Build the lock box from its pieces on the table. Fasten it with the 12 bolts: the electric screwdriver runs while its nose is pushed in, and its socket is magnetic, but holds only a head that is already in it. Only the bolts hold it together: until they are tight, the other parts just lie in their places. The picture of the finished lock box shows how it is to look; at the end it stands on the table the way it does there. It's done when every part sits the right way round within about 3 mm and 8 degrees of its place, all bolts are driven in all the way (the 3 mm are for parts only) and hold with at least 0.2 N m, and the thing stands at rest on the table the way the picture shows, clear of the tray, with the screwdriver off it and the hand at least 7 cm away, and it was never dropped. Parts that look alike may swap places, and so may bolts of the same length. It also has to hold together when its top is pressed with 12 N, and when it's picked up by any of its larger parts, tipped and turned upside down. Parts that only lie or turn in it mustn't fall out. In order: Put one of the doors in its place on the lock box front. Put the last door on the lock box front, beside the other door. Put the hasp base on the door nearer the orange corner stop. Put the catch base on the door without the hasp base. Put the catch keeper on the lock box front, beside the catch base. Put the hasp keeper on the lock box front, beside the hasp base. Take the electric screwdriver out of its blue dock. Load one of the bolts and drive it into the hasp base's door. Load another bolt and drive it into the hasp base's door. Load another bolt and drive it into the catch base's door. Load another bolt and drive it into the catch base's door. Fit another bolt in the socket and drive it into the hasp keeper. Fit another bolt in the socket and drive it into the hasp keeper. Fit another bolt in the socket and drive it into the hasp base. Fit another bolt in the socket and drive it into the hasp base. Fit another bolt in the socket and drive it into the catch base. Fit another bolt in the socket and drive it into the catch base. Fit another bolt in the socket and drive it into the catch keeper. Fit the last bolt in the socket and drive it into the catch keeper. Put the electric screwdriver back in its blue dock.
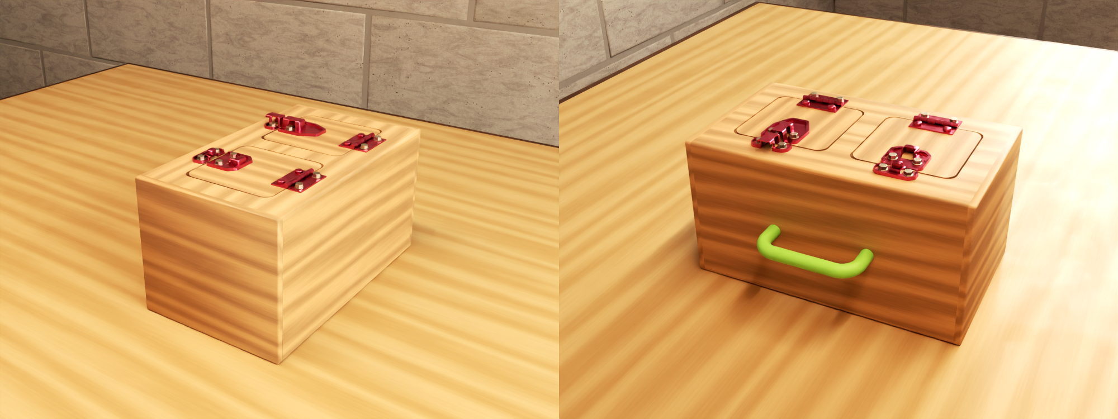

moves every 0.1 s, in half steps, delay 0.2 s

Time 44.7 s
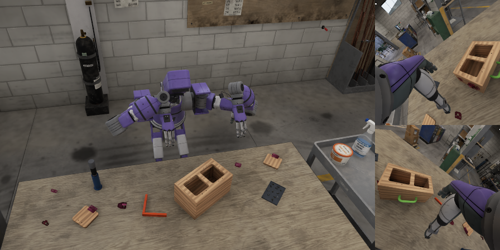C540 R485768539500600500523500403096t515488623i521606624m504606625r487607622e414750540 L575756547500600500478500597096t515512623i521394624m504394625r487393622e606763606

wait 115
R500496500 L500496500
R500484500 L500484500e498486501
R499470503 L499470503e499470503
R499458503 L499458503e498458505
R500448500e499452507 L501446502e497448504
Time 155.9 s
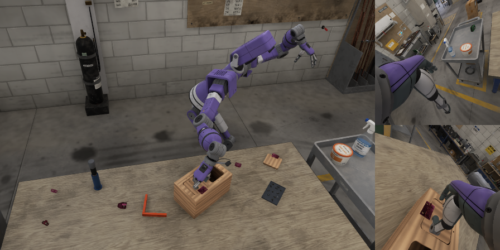C540 R528802484496600507428502430031t515515607i516579608m506543574r490540566e532769571 L708728689501600501415500553096t515512623i521394624m504394625r487393622e685736751

R537496527500486500500
R553492539499480498500
R567492550499476498500
R575490558500472500500
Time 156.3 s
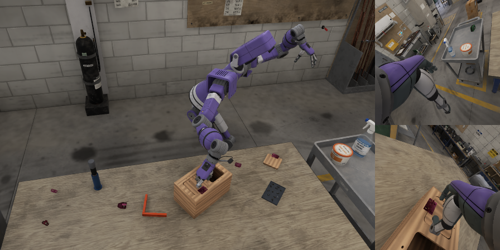C540 R534801488495600505434501424031t515515607i516579608m506543574r490540566e530775575 L708728689501600501415500553096t515512623i521394624m504394625r487393622e685736751

R582490563502470499500e490532522
R587492563501468497500
R586494561501468497500
R587494563502468499500
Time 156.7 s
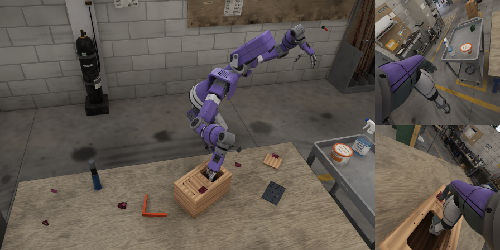C540 R551799501495600503452500412031t515515607i516579608m506543574r490540566e528783579 L708728689501600501415500553096t515512623i521394624m504394625r487393622e685736751

R586496561502470499500
R588498561501468497500
R586500561501468497500e509508500
R586500561501468497500
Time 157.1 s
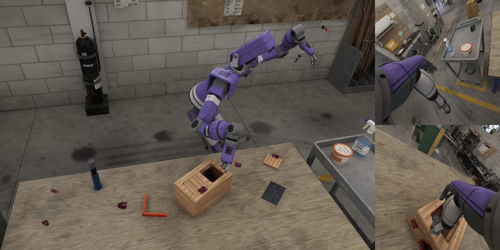C540 R569797514495600501473500404031t515515607i516579608m506543574r490540566e529787581 L708728689501600501415500553096t515512623i521394624m504394625r487393622e685736751

R586500561501468497500e499484489
R586500561501468497500e486456480
R586500561501468497500e485436472
R583500560501470497500e500442471
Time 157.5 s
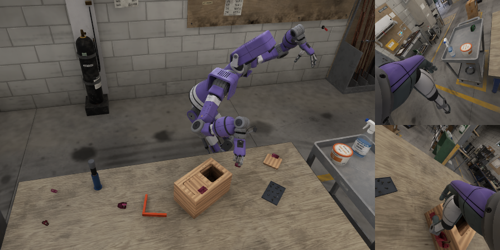C540 R587797527495600500496499400031t515515607i516579608m506543574r490540566e529783579 L709728689501600501415500553096t515512623i521394624m504394625r487393622e685736751

R583500560503470496500
R586498561503468496500
R587500563501468497500
R581504561501470497500
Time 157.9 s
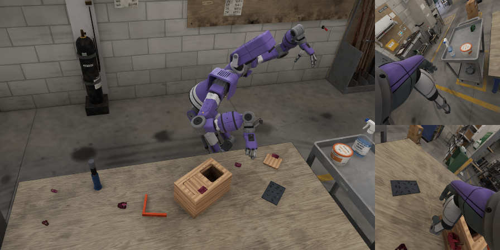C540 R605797541496600499519500402031t515515607i516579608m506543574r490540566e532774573 L708728689501600501415500553096t515512623i521394624m504394625r487393622e685736751

R580514558501468497500
R576526555501468497500
R573540552501468497500
R567552548501470497500
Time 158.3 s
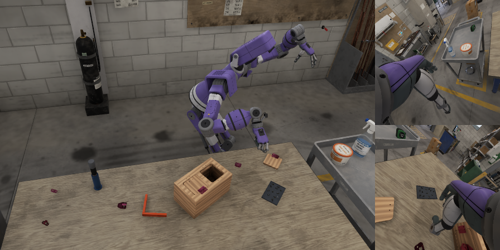C540 R622799553498600498542499409031t515515607i516579608m506543574r490540566e544779571 L708728689501600501415500553096t515512623i521394624m504394625r487393622e685736751

R563562546501470497500
R561568546501468497500
R558570544501468497500
R558572544501470497500e527548529
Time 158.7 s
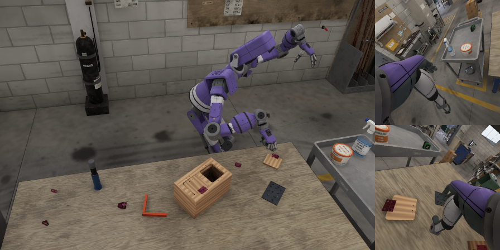C540 R637811564499600498561499421031t515515607i516579608m506543574r490540566e552789574 L708728689501600501415500553096t515512623i521394624m504394625r487393622e685736751

R558568544501470497500
R556564540501472497500
R549556534501476497500
R537544527499482498500
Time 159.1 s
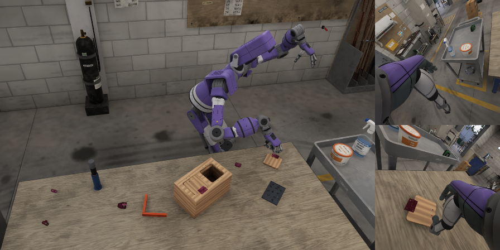C540 R650826574500600499578499437031t515515607i516579608m506543574r490540566e558798580 L708728689501600501415500553096t515512623i521394624m504394625r487393622e685736751

R526530519499486498500
R516516510
R506506504
R500502500500498500500
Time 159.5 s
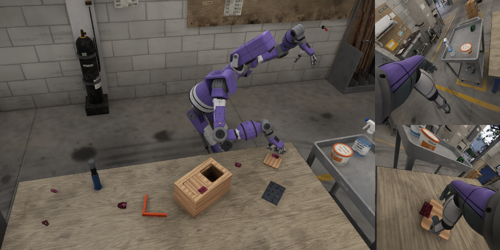C540 R657834579501600499585498448031t515515607i516579608m506543574r490540566e562801582 L708728689501600501415500553096t515512623i521394624m504394625r487393622e685736751

hold
hold
hold
hold
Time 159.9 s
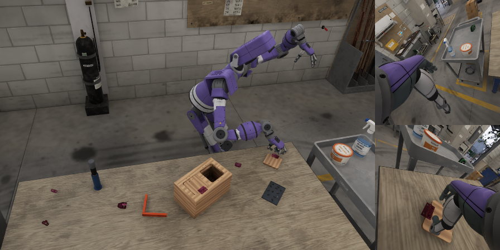C540 R657835579502600499586498448031t515515607i516579608m506543574r490540566e562801582 L708728689501600501415500553096t515512623i521394624m504394625r487393622e685736751

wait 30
R503502501t499497504i499503504
R504508503
R505514506t500498503
R510524511
R510530513
R510532511
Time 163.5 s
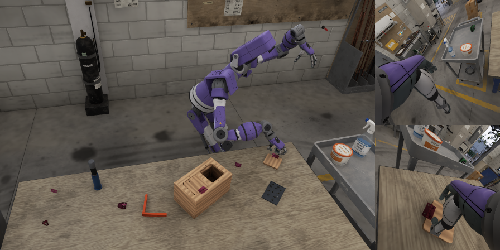C540 R658837580502600499586498448035t515512611i515582612m506543574r490540566e563802584 L708728689501600501415500553096t515512623i521394624m504394625r487393622e685736751

R507528510
R503524507
R502520504
R500516500
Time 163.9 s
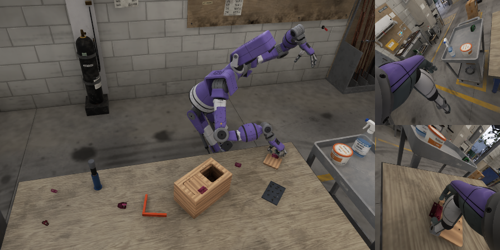C540 R660843582501600499586498448035t515513611i515582612m506543574r490540566e564805586 L708728689501600501415500553096t515512623i521394624m504394625r487393622e685736751

R500512500
R500508500
hold
hold
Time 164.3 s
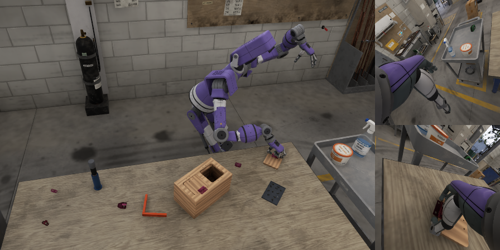C540 R660847583501600499586498448035t515513611i515582612m506543574r490540566e563805587 L708728689501600501415500553096t515512623i521394624m504394625r487393622e685736751

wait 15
Rt500501498i501499498
Rt501506495i502493495
Rt501509496i501493498
Rt500503500i500497500m500500499
Rt501507498i501493498m500500497r500500497
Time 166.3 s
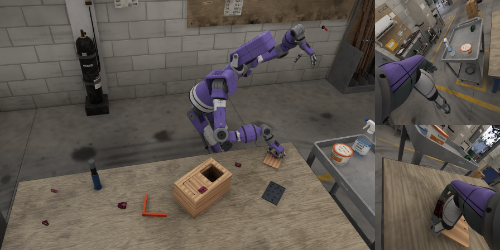C540 R660847583502600499586498448027t516518607i516576608m506543574r490540566e563805587 L708728689501600501415500553096t515512623i521394624m504394625r487393622e685736751

Rt501510497i502489495
Rt501511496m500500497r500500497
Rt500508498i501493498m500500497r500500497
Rt500503500i500496499m500500497
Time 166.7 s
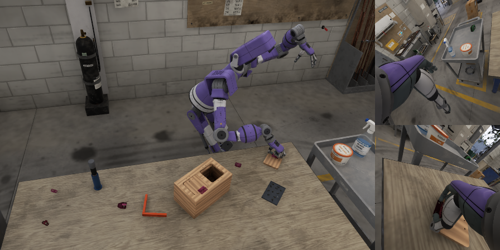C540 R660846583502600499586498448023t517521606i517573607m506543571r490540563e563805587 L708728689501600501415500553096t515512623i521394624m504394625r487393622e685736751

Ri500497499m500500497r500501498
hold
Rm500501500
Rm500500501r500500501
hold
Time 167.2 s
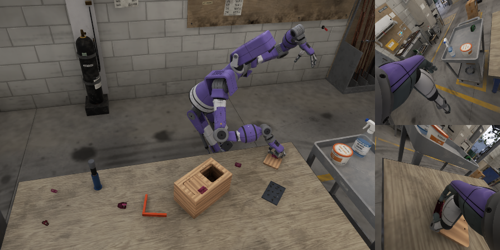C540 R660846583502600499586498448023t516521606i516573608m506544569r490541561e564805587 L708728689501600501415500553096t515512623i521394624m504394625r487393622e685736751

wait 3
Rt500501500i500498500
Rt501500500i500499500
Rt500499500i500501500
Rt500498500i500502500
Rt499497500i499503500
Rt499497500i500504500
Rt499493505i499508506m500500502r500500502
Rm500500504r500499503
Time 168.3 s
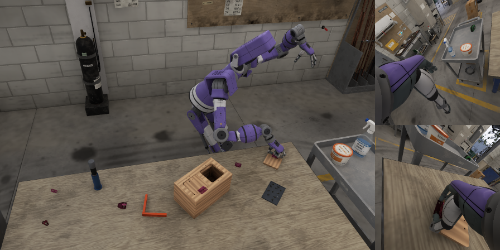C540 R660847583502600499586498448027t516518606i516576607m506544569r490541561e563805587 L708728689501600501415500553096t515512623i521394624m504394625r487393622e685736751

Ri499503504m500500504r500499504
Ri500499500m500500503
Rm500500502
R500502500r500500501
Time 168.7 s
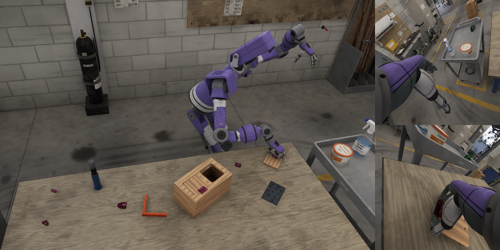C540 R660847583502600499586498448035t515512611i515581613m506543573r490540565e563805587 L708728689501600501415500553096t515512623i521394624m504394625r487393622e685736751

Rt501506495i501495495
Rt501511495i501490495
Rt500502500i500499500
Rt500503500i500497500m500500498r500500498
Rt500506499i501494498m500500497r500500497
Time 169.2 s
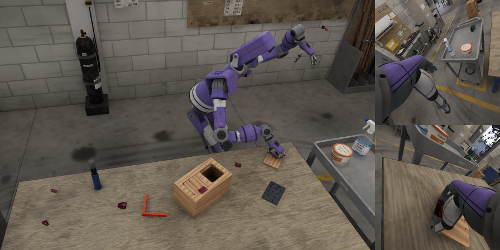C540 R660847583502600499586498448026t516518607i516575608m506543574r490540566e563806587 L708728689501600501415500553096t515512623i521394624m504394625r487393622e685736751

Rt501510497i502491496m500500497
Rt501510497i502490495m500500497r500500497
Rt501512496i501489496m500500497r500500497
Rt501510497i501493498m500500497
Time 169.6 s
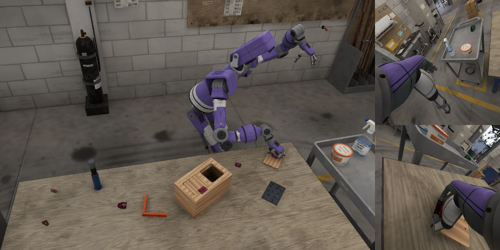C540 R660847583502600499586498448023t516520607i517573607m506544571r490540563e563806587 L708728689501600501415500553096t515512623i521394624m504394625r487393622e685736751

Rt501505499i501495499m500500497r500500497
Rt500502500i500497500r500501498
Rr500501499
Rm500500501r500501501
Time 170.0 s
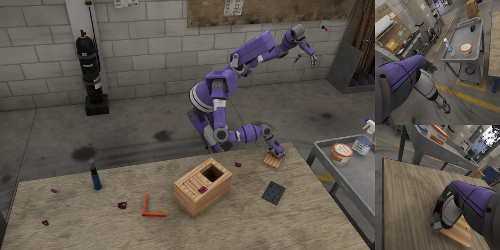C540 R660847583502600499586498448022t517521606i517573607m506544567r490540559e563805587 L708728689501600501415500553096t515512623i521394624m504394625r487393622e685736751

Ri500498499
Rm500500502r500500502
hold
hold
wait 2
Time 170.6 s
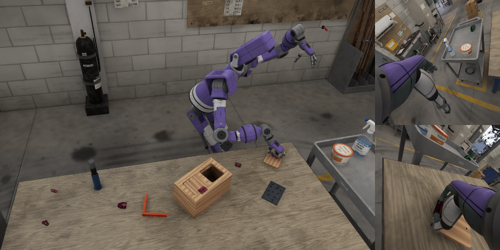C540 R660847583502600499586498448022t516521606i517573607m506544569r490541561e563805587 L708728689501600501415500553096t515512623i521394624m504394625r487393622e685736751

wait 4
R500502500
R499498498
R499492498r500500499
R502484499t501504499i501496499m500500499
R502478499
R500476500r500500499
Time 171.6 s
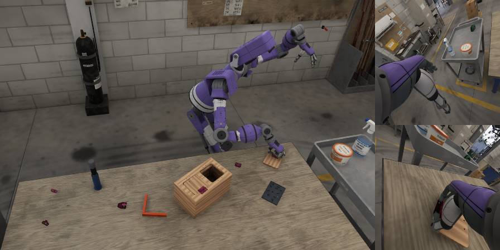C540 R660845583502600499586498448022t516521606i517573607m506544569r490541561e564805587 L708728689501600501415500553096t515512623i521394624m504394625r487393622e685736751

R500478500t500505499i500496499m500501498
R500484500i500495499m500500497r500501498
R500490500m500500497r500501498
R500496500m500500497r500501497
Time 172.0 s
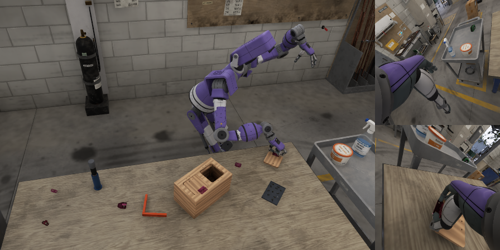C540 R661841583502600499586498448021t517522607i517572607m506544566r490541559e564804586 L708728689501600501415500553096t515512623i521394624m504394625r487393622e685736751

Rm500501498
Rr500501498
Rm500501499
hold
hold
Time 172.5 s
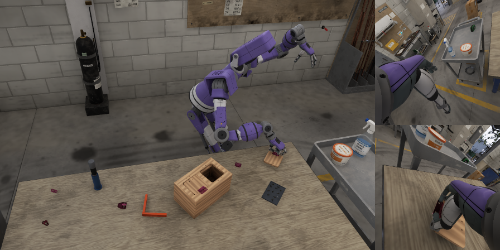C540 R661840583502600499586498448022t517522607i517572607m506545563r490543556e564804586 L708728689501600501415500553096t515512623i521394624m504394625r487393622e685736751

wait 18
R500498500e498486486
Re499464465
Re501448455
R500500500e504444456
Re507444457
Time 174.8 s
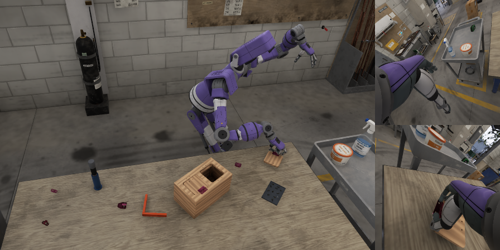C540 R661840583502600499586498448022t517522607i517572607m506545563r490543556e564798580 L708728689501600501415500553096t515512623i521394624m504394625r487393622e685736751

Re508446461
Re511446466
Re512448473
Re513448476
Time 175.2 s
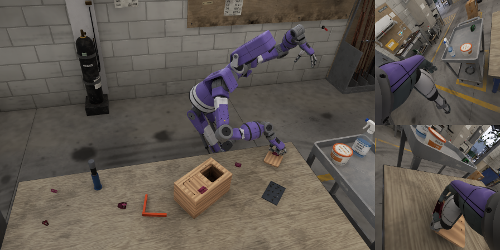C540 R661840583502600499586498449022t517522607i517572607m506545563r490543556e567786572 L708728689501600501415500553096t515512623i521394624m504394625r487393622e685736751

Re516448477
Re518450481
Re518450483
Re520450486
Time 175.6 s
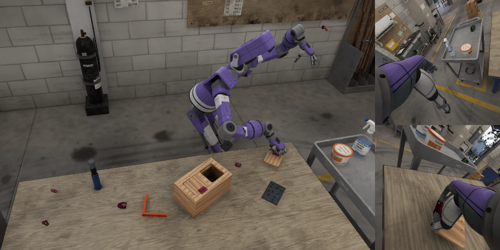C540 R661840583502600499586498449022t517522607i517572607m506545563r490543556e570775567 L708728689501600501415500553096t515512623i521394624m504394625r487393622e685736751

Re523450487
Re524450491
Re525450493
Re529448495
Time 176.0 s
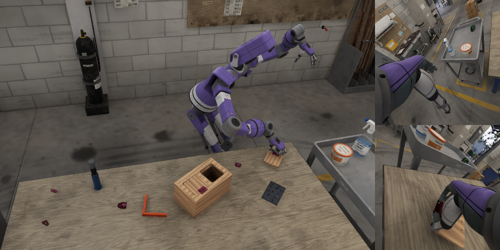C540 R661840583502600499586498449022t517522607i517572607m506545563r490543556e575765565 L708728689501600501415500553096t515512623i521394624m504394625r487393622e685736751

Re528454498
hold
hold
hold
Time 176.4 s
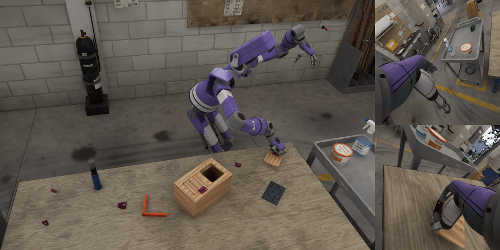C540 R661840583502600499586498449022t517522607i517572607m506545563r490543556e580756564 L708728689501600501415500553096t515512623i521394624m504394625r487393622e685735751

hold
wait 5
R500498500
R500494500
R497488499m500499501r500500501
